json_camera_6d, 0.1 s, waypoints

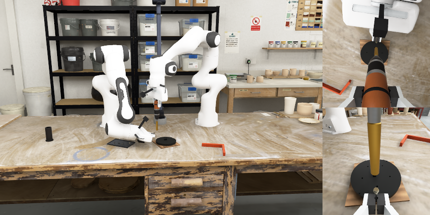R -54 167 1636, 91 16 38, 35 22 -91, 2. L -24 -20 1604, 0 97 24, -46 -21 86, 32. Camera 618, 0 -97 -24
{"right": {"position": [-0.054, 0.167, 1.636], "rotation": [0.234, -0.962, -0.143, 0.346, 0.220, -0.912], "gripper": 0.002}, "left": {"position": [-0.024, -0.020, 1.604], "rotation": [-0.887, 0.107, -0.448, -0.461, -0.210, 0.862], "gripper": 0.032}}

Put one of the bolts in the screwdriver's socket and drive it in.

{"right": {"position": [-0.054, 0.167, 1.636], "rotation": [0.241, -0.960, -0.140, 0.347, 0.220, -0.912], "gripper": 0.000}, "left": {"position": [-0.032, -0.017, 1.601], "rotation": [-0.888, 0.108, -0.448, -0.461, -0.210, 0.862], "gripper": 0.000}}
